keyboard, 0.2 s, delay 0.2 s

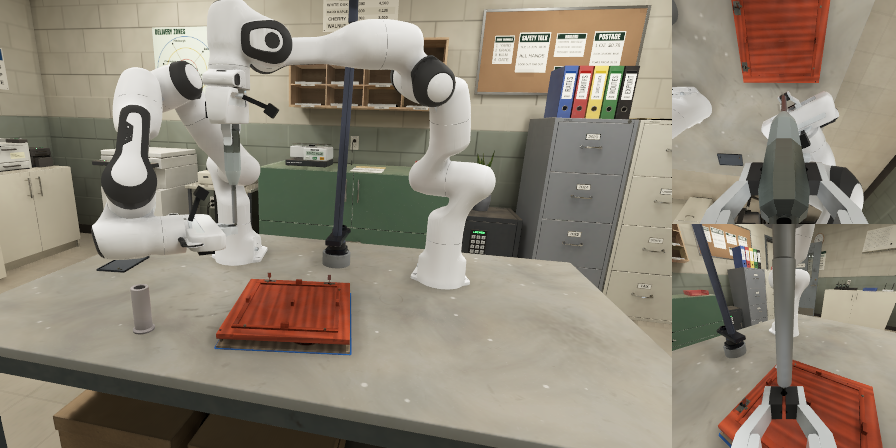R -245 259 906, 89 0 47, 47 0 -89, 3. L -238 46 910, -1 100 0, -3 0 -100, 34. Camera 494, 1 25 97, 100 -3 0

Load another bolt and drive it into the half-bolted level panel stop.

R> r2 z3 L> x34
